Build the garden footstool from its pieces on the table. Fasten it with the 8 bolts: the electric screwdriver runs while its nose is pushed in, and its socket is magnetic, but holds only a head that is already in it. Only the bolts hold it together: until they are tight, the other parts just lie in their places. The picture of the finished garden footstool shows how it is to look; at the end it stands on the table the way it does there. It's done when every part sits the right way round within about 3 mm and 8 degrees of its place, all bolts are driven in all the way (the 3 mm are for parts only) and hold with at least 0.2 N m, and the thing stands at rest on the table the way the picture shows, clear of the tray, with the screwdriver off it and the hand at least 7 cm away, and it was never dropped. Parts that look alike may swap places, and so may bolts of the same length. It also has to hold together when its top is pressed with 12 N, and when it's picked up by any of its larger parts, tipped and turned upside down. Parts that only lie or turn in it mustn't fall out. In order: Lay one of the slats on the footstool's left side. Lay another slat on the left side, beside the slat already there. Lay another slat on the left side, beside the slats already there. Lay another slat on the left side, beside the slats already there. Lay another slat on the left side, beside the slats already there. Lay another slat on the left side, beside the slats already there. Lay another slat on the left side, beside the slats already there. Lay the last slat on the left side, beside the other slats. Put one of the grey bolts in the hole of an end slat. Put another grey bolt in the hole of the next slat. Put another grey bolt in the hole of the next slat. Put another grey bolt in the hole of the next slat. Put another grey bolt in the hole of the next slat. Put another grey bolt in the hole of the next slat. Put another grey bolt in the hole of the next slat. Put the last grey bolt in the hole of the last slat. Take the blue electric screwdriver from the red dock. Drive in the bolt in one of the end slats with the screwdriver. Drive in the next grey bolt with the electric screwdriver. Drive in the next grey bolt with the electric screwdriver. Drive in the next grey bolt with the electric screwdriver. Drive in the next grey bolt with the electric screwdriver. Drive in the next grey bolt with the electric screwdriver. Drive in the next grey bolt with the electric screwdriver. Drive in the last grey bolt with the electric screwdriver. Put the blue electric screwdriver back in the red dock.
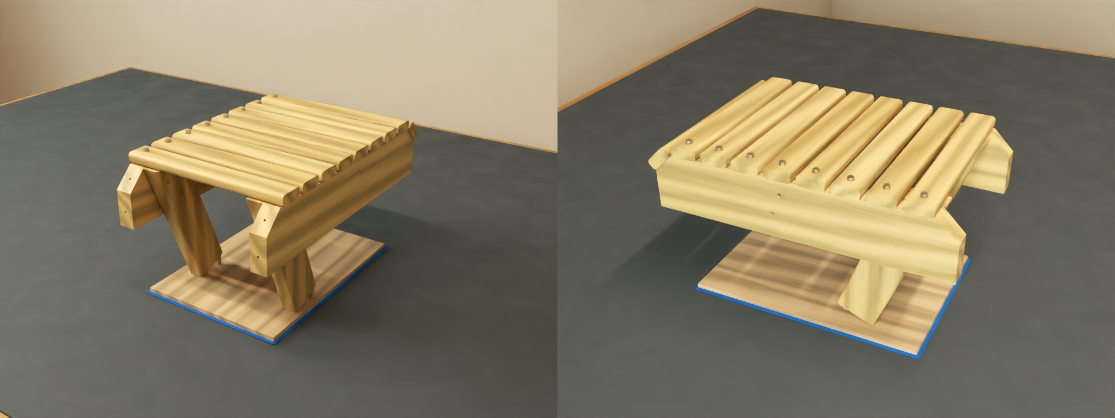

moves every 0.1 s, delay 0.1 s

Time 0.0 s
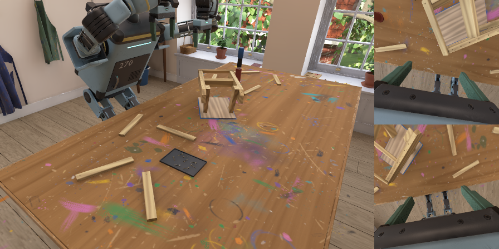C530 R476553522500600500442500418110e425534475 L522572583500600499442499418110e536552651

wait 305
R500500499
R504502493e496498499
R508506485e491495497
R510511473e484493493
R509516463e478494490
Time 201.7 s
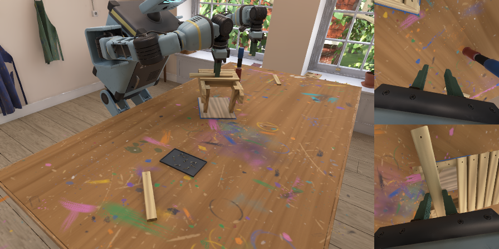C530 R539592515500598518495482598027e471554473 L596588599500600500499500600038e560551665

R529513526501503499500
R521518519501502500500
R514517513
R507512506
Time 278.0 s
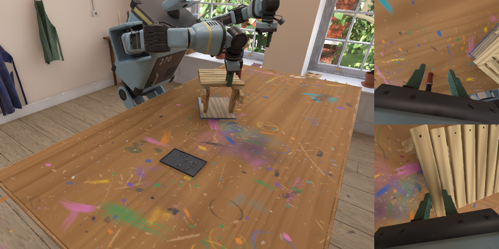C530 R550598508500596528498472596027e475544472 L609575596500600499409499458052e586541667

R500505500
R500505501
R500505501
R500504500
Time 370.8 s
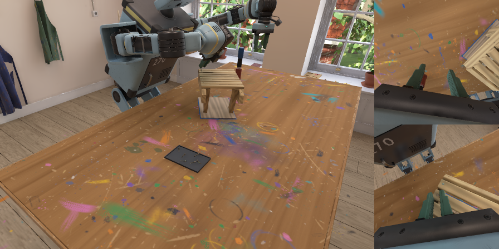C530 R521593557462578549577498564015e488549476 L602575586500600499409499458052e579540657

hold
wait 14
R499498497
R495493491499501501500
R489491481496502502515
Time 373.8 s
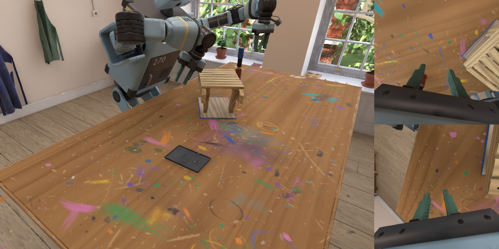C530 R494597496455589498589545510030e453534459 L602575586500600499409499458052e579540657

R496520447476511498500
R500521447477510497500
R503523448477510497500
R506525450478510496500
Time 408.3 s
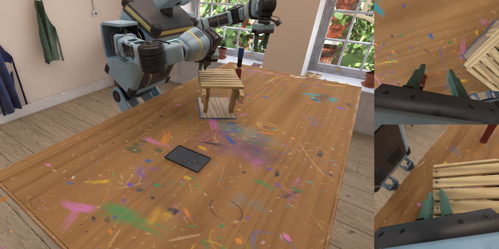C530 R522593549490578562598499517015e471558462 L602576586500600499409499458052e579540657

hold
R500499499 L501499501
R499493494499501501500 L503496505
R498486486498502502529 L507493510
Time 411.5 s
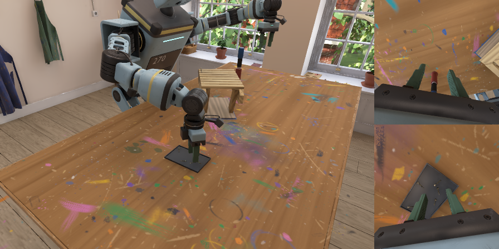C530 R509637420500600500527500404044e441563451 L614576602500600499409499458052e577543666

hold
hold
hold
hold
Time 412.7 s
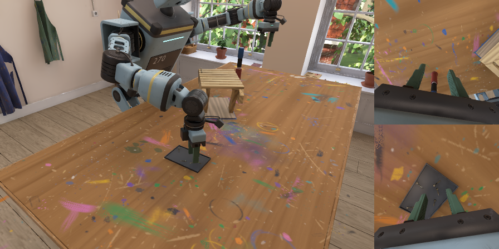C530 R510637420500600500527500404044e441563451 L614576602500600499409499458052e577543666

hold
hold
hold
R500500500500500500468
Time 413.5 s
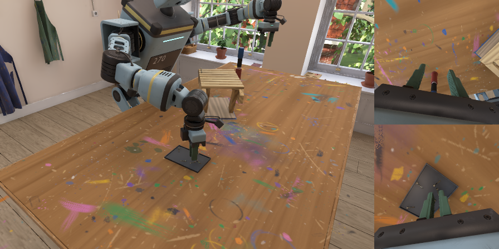C530 R510637420500600500527500404012e441563451 L614576602500600499409499458052e577543666

hold
R500501500
R500504499500499500500
R501505498499498500500
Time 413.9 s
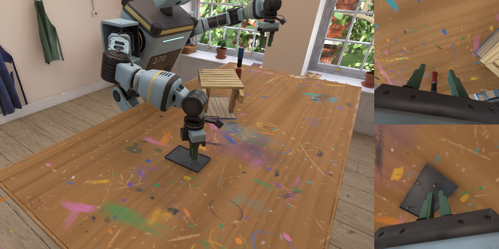C530 R510637420501600500528500404012e441564451 L614576602500600499409499458052e577543666

R501506499
R500506500
R500505500
R500504499
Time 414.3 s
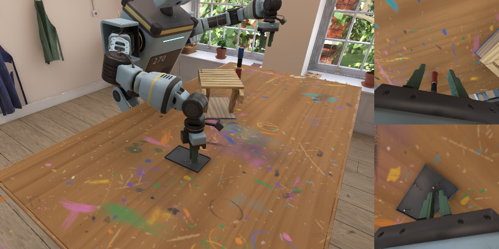C530 R510640420500600499529499404012e442565451 L614576602500600499409499458052e577543666

R500505499501500500500
R500505500
R500504500
R500503500
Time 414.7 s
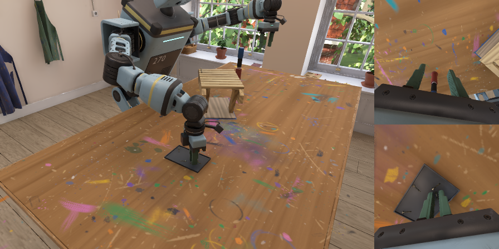C530 R510642420500600500529500404012e443566452 L614576602500600499409499458052e577543666

R500503500
R500503500
R500504500
R500500500
hold
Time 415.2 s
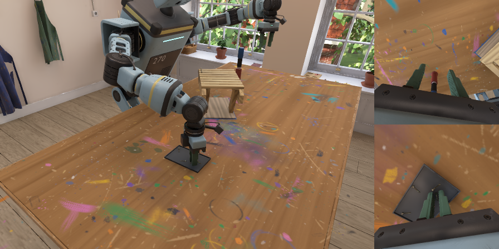C530 R510642420501600500529500404012e443566452 L613576602500600499409499458052e577543666

hold
hold
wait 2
R500500500500500500488
hold
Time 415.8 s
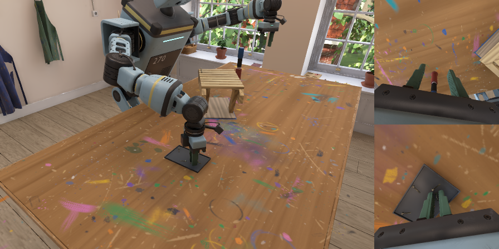C530 R510642420500600500529500404012e443566452 L614576602500600499409499458052e577543666

hold
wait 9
R500499500
R500497500
R500495499
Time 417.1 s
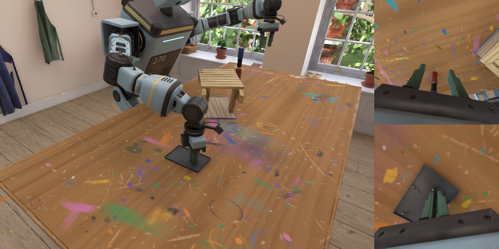C530 R510642420500600500529500404006e443566452 L614576602500600499409499458052e577543666

R500494499
R499496499
R498498499499501500500
R498501500499502500500
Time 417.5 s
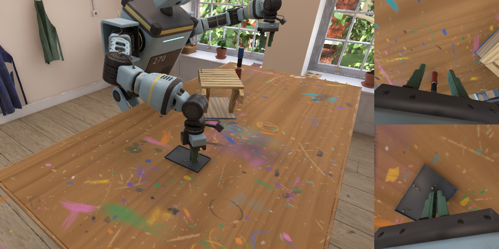C530 R510640419500600500528500404006e442565451 L614576602500600499409499458052e577543666

R499503500
R499504500
R500504500
R500503500
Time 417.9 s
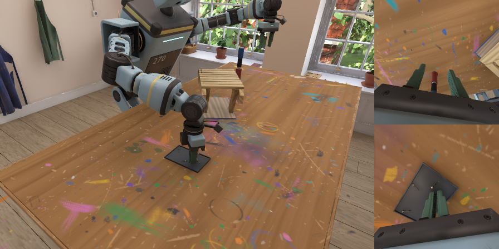C530 R509641419500600499527499404006e442566451 L614576602500600499409499458052e577543666

R500502500
hold
R501501500500500500514
R501501500500500500508
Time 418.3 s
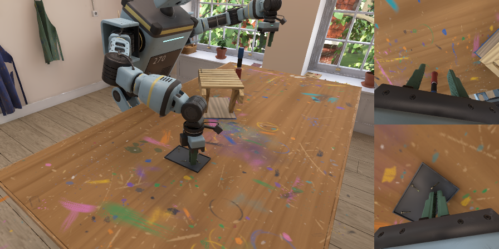C530 R509642419500600499527499404006e442566452 L614576602500600499409499458052e577543666

hold
hold
hold
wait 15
R500495501500500501500
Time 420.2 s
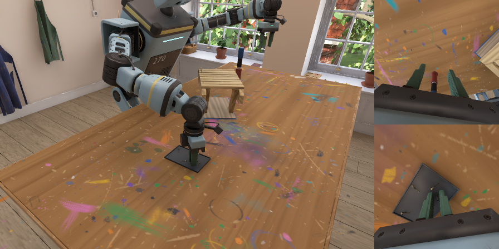C530 R509642419500600499527499404014e442566452 L614576602500600499409499458052e577543666

R501488501500500503500
R500486500498500510500
R497489499495500520516
R497491499492500527500
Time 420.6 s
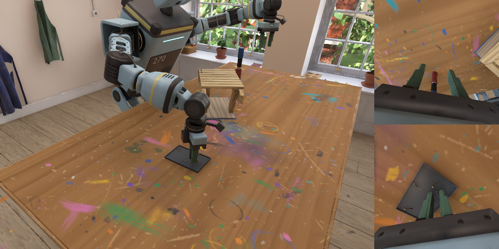C530 R509638419490599497527500404016e450564453 L613575602500600499409500458052e577543666

R498490499492500529500
R499491499492500527500
R501494500493500525500
R502501501495500519500
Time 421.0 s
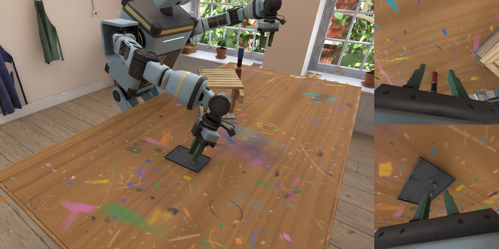C530 R508634419452586486527500404030e473567463 L614576602500600499409500458052e577543666

R502509502
R500511500
hold
hold
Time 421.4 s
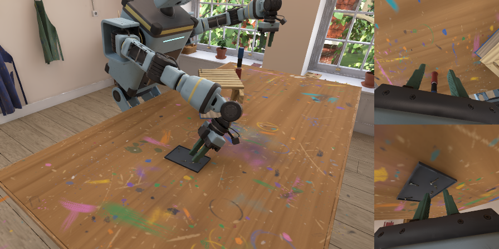C530 R509637419442580484527500404030e479572469 L613576602500600499409500458052e577543666

hold
hold
R500500500
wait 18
R500500500500500501484
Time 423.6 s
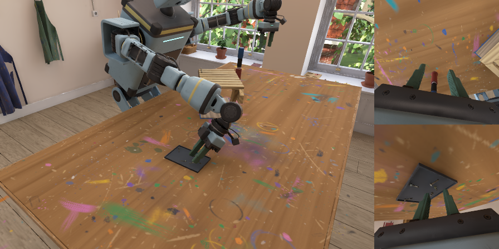C530 R509637419442580484527500404030e479571469 L614576602500600499409499458052e577543666

hold
hold
hold
hold
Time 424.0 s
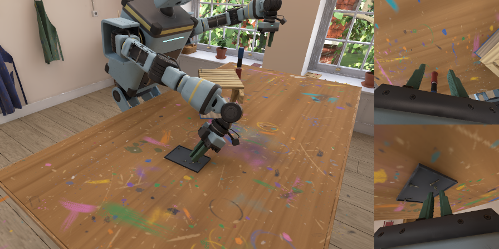C530 R509637419441579484527500404014e480572470 L614576602500600499409499458052e577543666

R500501500
R500503499499501500500
R501504499
R501505500
R500505500
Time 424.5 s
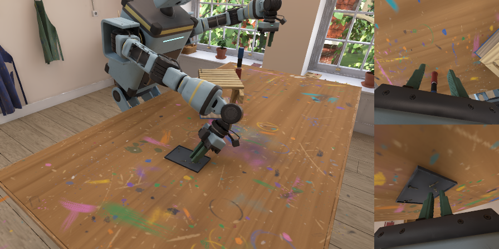C530 R509639419441579484526499403014e481574471 L614576602500600499409499458052e577543666

R499505500
R500505500
R500504500
R500503500
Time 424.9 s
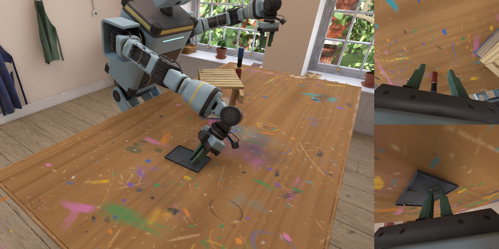C530 R509641419441579484526499403014e482575472 L614576602500600499409499458052e577543666

R500503499
R500500500
hold
hold
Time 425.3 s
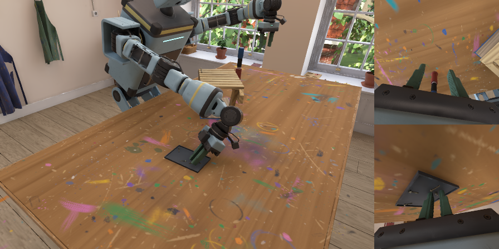C530 R509641419441579484526499403014e482575472 L614576602500600499409499458052e577543666

hold
hold
hold
R500500499500500500486
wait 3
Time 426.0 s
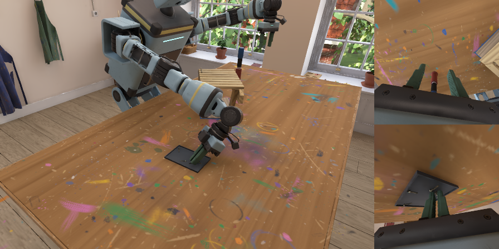C530 R509641419441579483526499403006e483576473 L614576602500600499409499458052e577543666

hold
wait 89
R499498502501500500500
R498491507
R498484514503499499500
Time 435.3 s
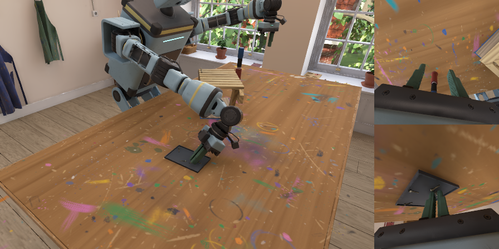C530 R508639420441579484526500404006e480573470 L614576602500600499409499458052e577543666

R496481524508497499500
R494480533512495499500
R494480541515493498500
R494479547518491497500e474477485
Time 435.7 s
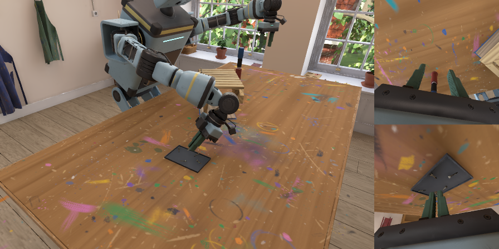C530 R506631434444582492534514407006e467563460 L614576602500600499409499458052e577543666

R493479550520490496500e476475488
R492480552522489495500e477477491
R492482553523488494500
R494482553524488492500
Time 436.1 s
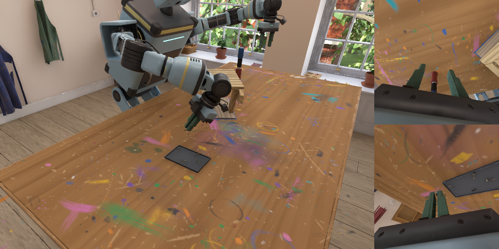C530 R503622456450586508551537422006e456554455 L614575602500600499409500458052e577542666

R493485554524487492500
R493483554523486490500
R493482554523486488500
R495481553523486487500
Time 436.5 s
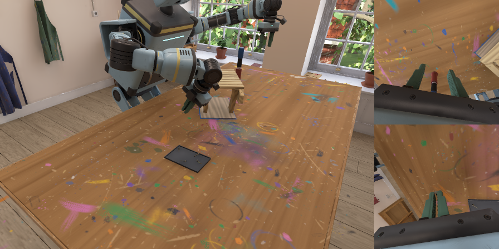C530 R500614479459587528571549450006e447554452 L614576602500600499409499458052e577542666

R497480552522486486500e486500497
R499479552521486485500
R503480551520487483500
R507481551519488483500
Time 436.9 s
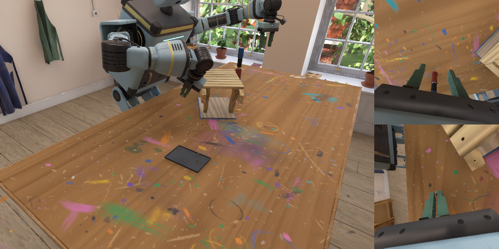C530 R499606501471584546589542482006e442555451 L614576602500600499409499458052e577542666

R512481550518488483500
R517480549516489482500
R524480547515490482500
R531481543514491483500
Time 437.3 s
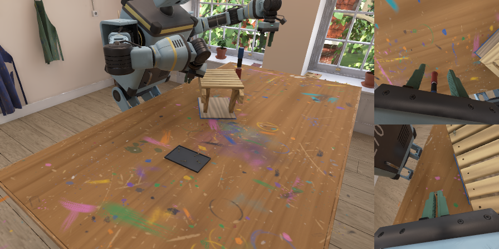C530 R505597522482577561598519505006e447557452 L613576602500600499409499458052e577542666

R533485538512492485500
R530490532509494487500
R524495525506496490500
R518499519504498493500
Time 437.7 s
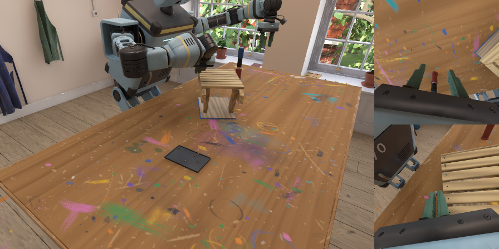C530 R517592536489571570599499516006e459561456 L614576602500600499409499458052e577542666

R512503513
R508506507
R504506503
R502505501
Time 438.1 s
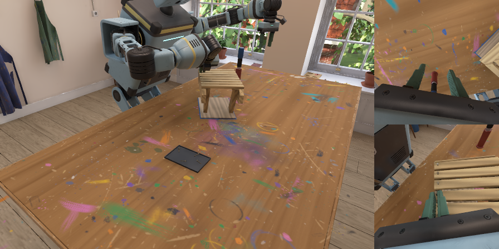C530 R521594540491570571598496517006e463562458 L614576602500600499409499458052e577542666

hold
R500501500
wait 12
R500501500
R501502500
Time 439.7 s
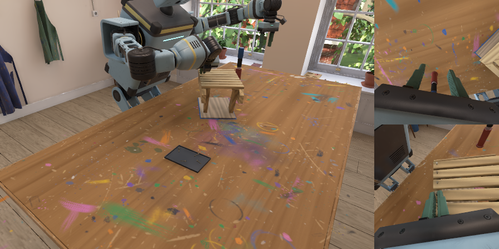C530 R521595540491570571598496517006e463563458 L614576602500600499409499458052e577542666

R501502500
R500502500
hold
R500502500
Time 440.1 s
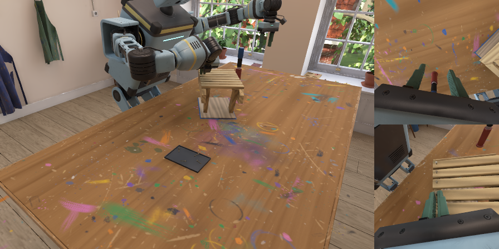C530 R521596540491570571598496517006e463563458 L614576602500600499409499458052e577542666

hold
R499502501
hold
R500502500
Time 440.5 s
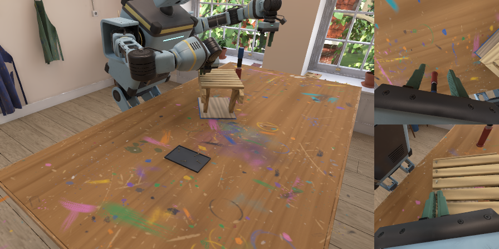C530 R521597541491570571598496517006e463563458 L614576602500600499409499458052e577542666

R500502499
R500503500
R500502500
R500501500
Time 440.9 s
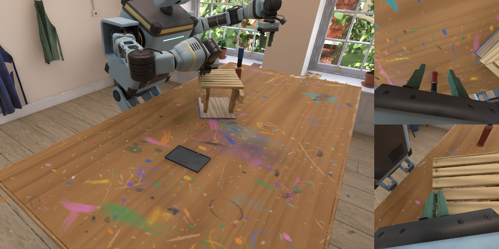C530 R521597540491570571598496517006e463564458 L614576602500600499409499458052e577542666

hold
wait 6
R500500500500500500515
R500500500500500500509
hold
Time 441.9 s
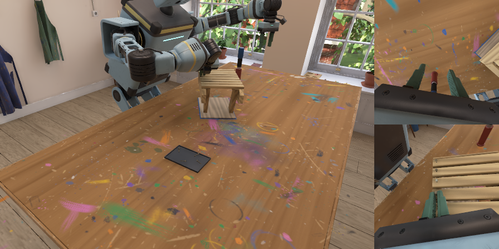C530 R521598540491570571598496517016e463564458 L614576602500600499409499458052e577542666

hold
hold
R501498500
R501495500
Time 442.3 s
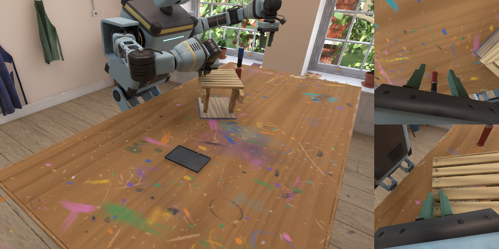C530 R521598540491570571598496517015e463564458 L614576602500600499409499458052e577542666

R500492500
R499491501
R499491501
R500493500
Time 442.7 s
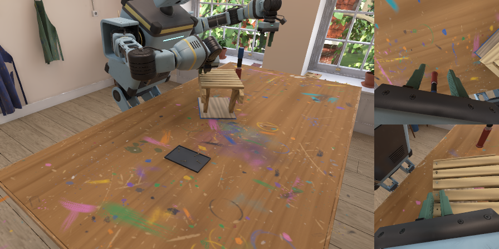C530 R521594541491570571598496517015e463562458 L614576602500600499409499458052e577542666

R500496500
hold
hold
hold
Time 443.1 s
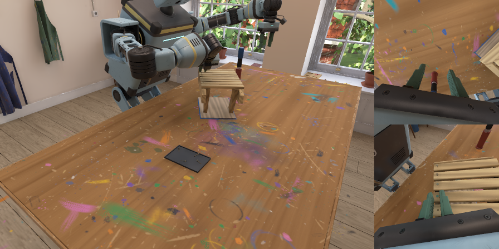C530 R521593541491570571598496517015e463562458 L614576602500600499409499458052e577542666

hold
hold
hold
hold
